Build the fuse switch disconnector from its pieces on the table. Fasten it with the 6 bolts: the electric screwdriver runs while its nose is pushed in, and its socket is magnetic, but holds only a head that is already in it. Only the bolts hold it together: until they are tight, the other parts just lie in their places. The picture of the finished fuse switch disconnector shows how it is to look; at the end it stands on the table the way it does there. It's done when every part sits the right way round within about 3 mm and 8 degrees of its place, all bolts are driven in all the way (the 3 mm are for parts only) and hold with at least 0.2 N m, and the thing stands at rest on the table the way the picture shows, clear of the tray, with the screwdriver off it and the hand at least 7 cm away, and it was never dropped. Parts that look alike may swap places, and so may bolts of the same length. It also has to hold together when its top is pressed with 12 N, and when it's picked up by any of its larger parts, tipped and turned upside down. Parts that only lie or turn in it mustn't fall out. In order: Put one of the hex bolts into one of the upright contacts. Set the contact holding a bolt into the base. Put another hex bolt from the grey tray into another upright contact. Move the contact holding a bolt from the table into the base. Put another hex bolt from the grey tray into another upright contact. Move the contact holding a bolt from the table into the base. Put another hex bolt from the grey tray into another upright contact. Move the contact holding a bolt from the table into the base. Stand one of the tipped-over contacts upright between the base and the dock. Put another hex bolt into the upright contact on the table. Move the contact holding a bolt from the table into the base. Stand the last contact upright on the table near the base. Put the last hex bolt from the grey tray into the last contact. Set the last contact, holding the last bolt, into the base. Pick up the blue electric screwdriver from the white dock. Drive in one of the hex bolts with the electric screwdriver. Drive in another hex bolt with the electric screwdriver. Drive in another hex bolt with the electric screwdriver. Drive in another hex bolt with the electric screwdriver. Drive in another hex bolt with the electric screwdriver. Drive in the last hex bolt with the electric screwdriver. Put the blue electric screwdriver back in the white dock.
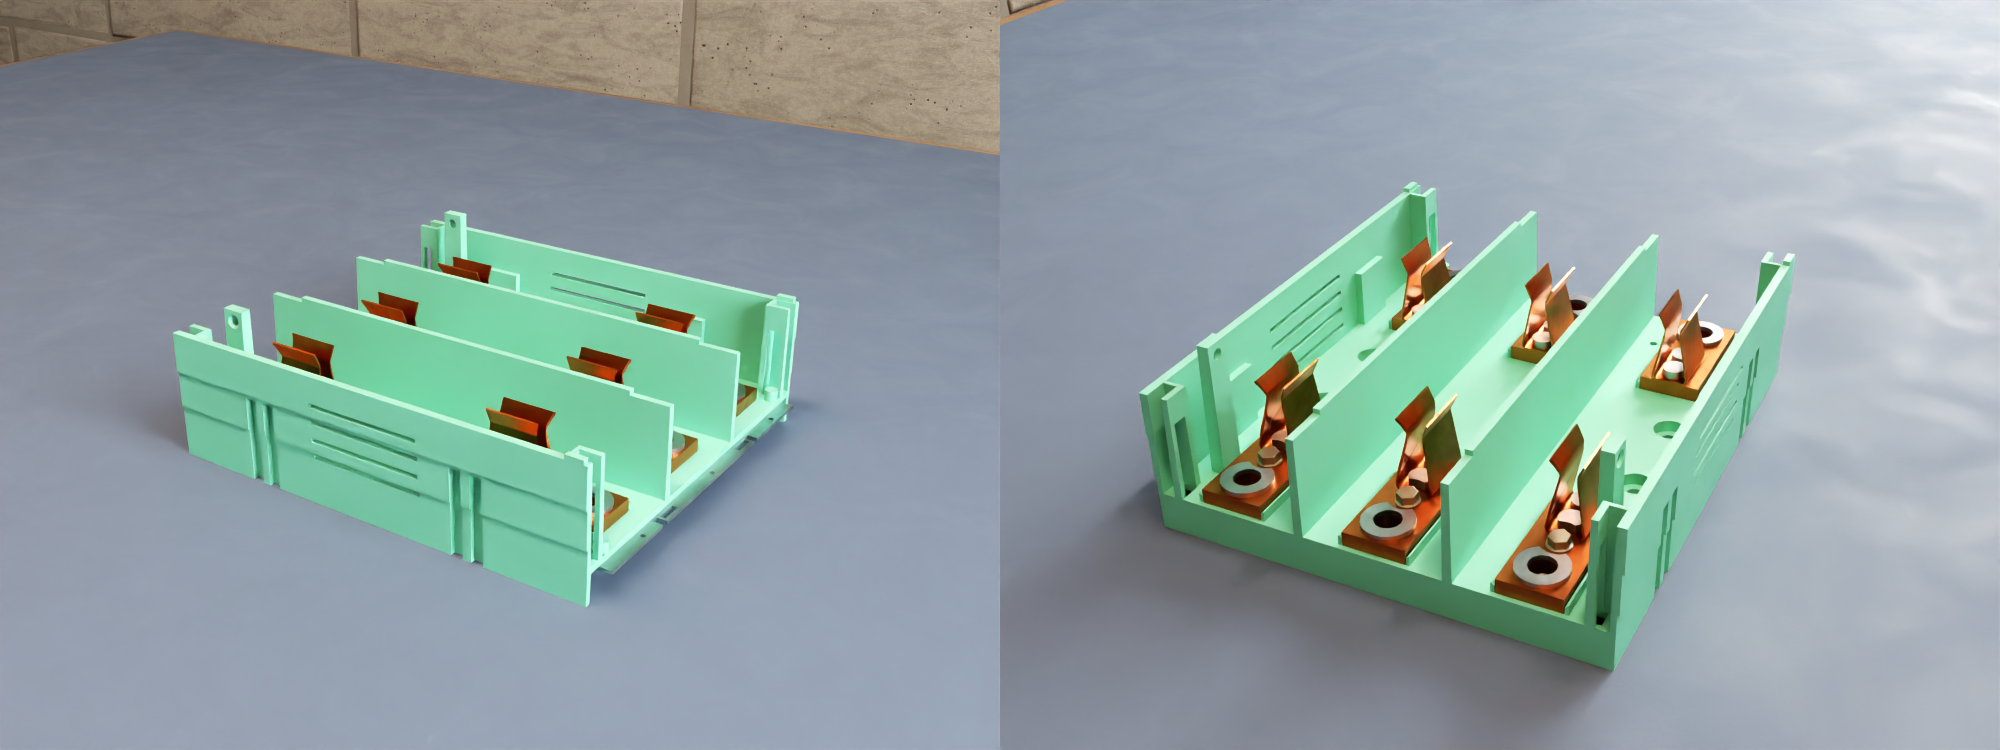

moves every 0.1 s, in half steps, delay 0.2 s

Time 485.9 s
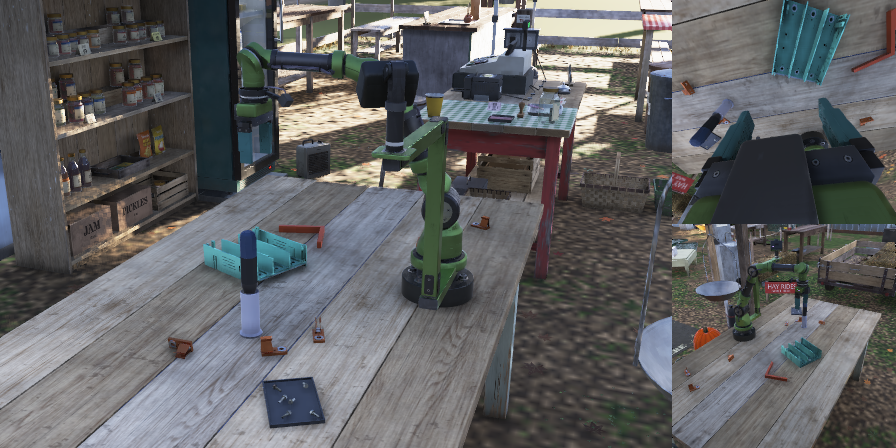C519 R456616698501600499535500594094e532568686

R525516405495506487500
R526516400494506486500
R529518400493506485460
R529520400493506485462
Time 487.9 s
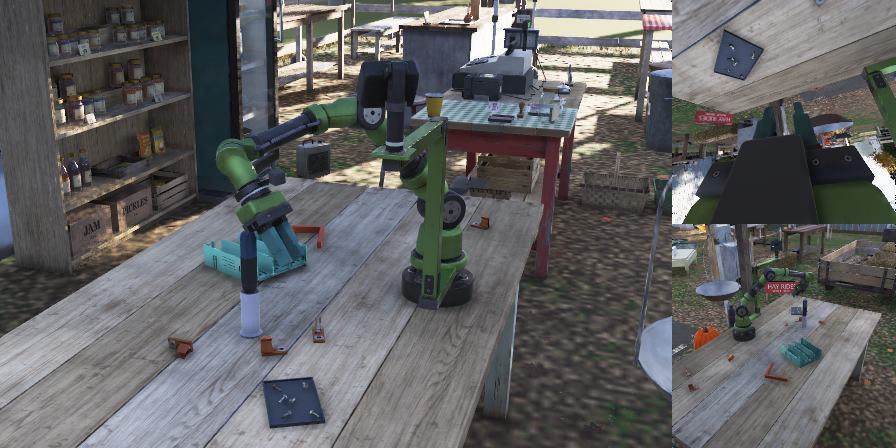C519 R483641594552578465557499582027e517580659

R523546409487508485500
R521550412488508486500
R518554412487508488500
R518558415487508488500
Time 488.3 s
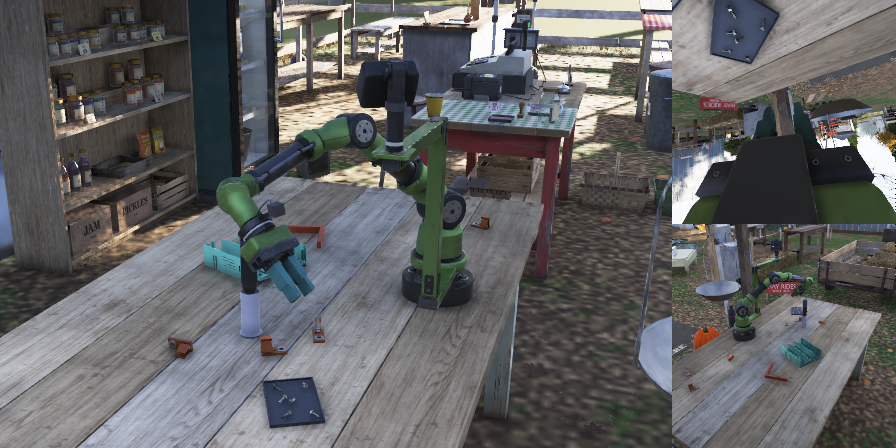C519 R489650574559567455562499578027e512589651

R518562418487508488500
R515566426488508489500
R511570442490506490500
R508570457491506492500
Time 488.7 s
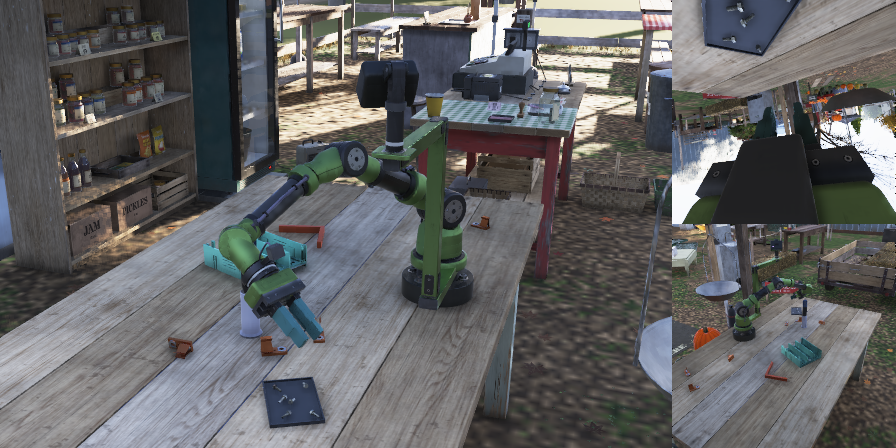C519 R493663556562557447566499575027e507601642

R505564472491506495500
R503554486493504496500
R500544494
R499534499499502499500
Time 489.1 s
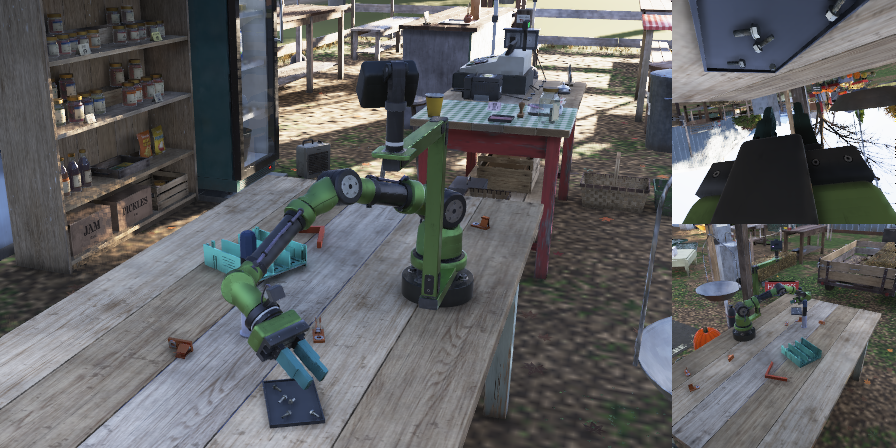C519 R495677547564550441568499573027e504615636

R500522500
R499514501
hold
hold
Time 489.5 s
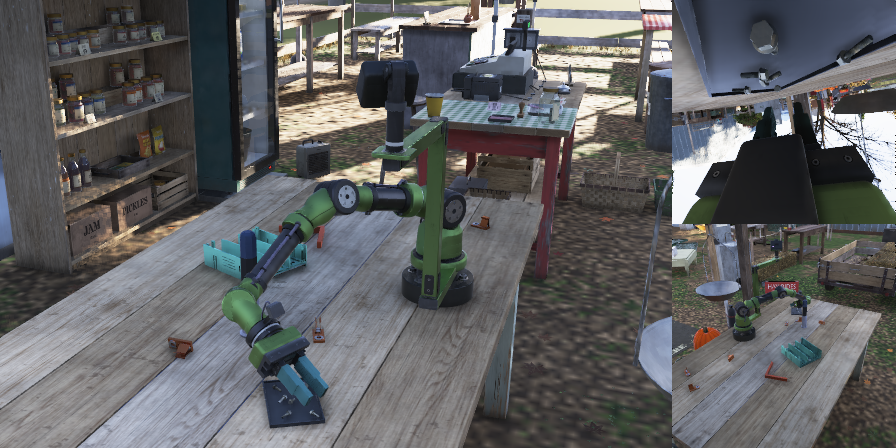C519 R495683547564548440569499572027e503620635

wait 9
R500502500500500500486
R500506500
R499512499500498500500
R499518499
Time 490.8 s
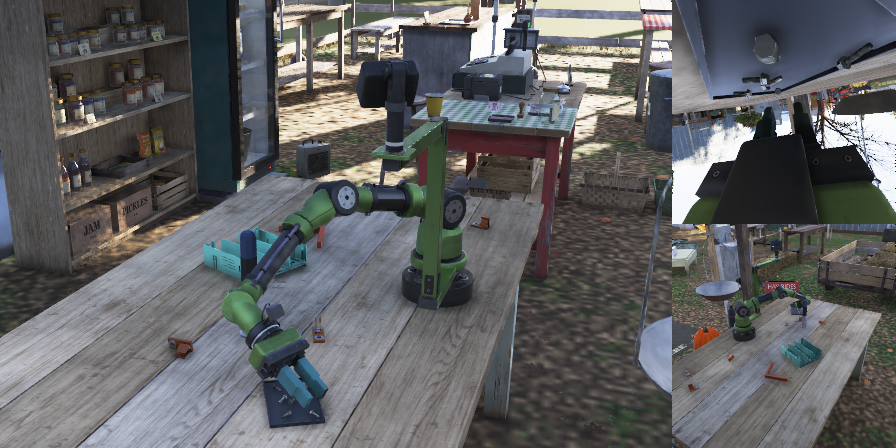C519 R495684547563549440569499572027e503621635

R499520499500498500500
R499516499
R499510499
R500508500
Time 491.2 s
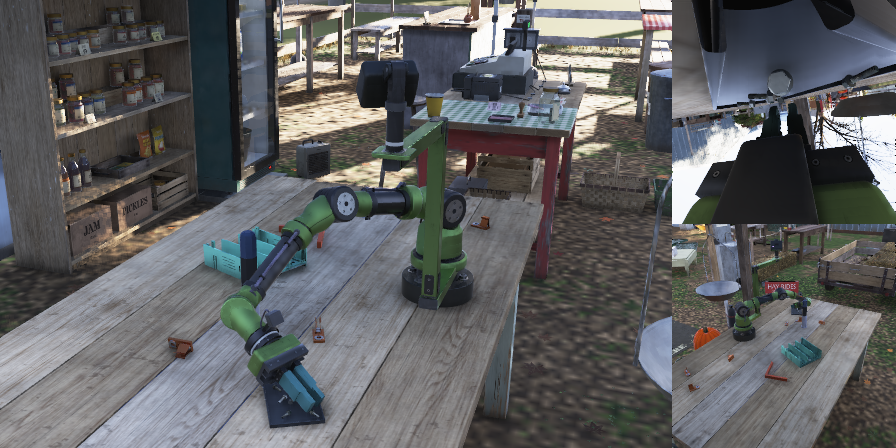C519 R495687547564549441568499573013e503624634

R500506500
hold
hold
R500500500500500500486
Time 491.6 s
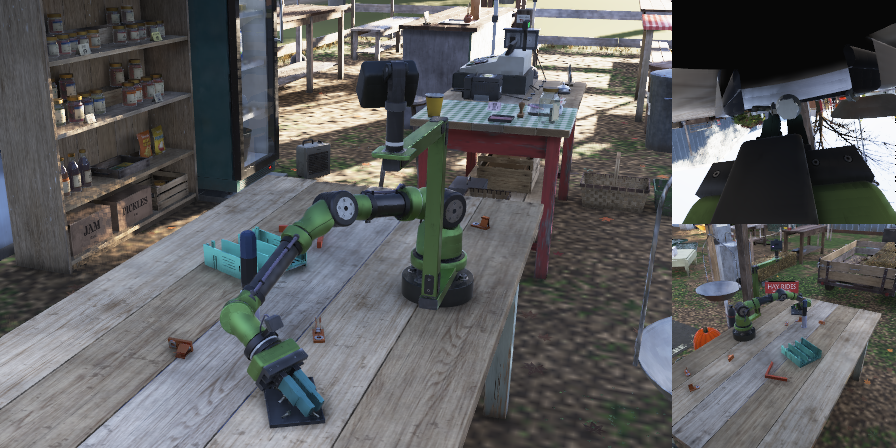C519 R494689547564549441568499573013e503626634

hold
hold
hold
hold
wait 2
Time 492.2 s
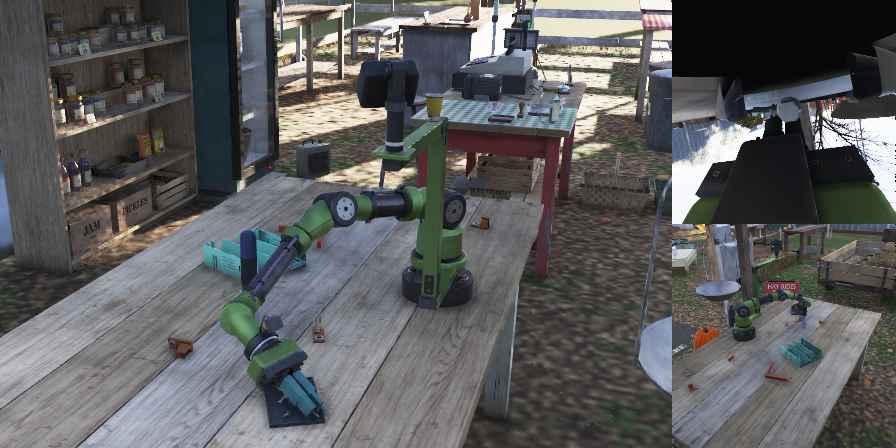C519 R494689547564549441568499573008e503626634

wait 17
R500492500
R500482500
R499468501503502506500
R499458507509504511500
R498456520520508519500e519412518
